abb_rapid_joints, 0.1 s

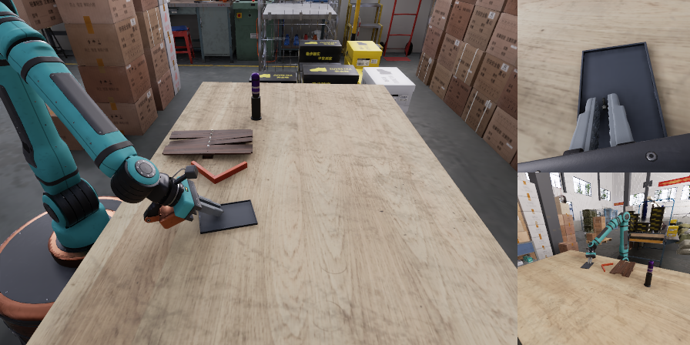R joints 43 -4 133 70 42 73, 566 -278 20, 75 16 -65, 21 -98 0, 12. Base. Camera 601 -898 572, 10 81 -58, 99 -14 -1
MoveAbsJ [42.6,-3.9,132.9,70.2,42.0,73.1], vmax, fine, tool0;
g_MoveTo 12.0;
Set_base [0.0,0.0,0.0];

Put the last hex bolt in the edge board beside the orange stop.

MoveAbsJ [42.6,-3.6,133.1,70.7,41.7,72.5], vmax, fine, tool0;
Set_base [0.2,-0.1,0.0];
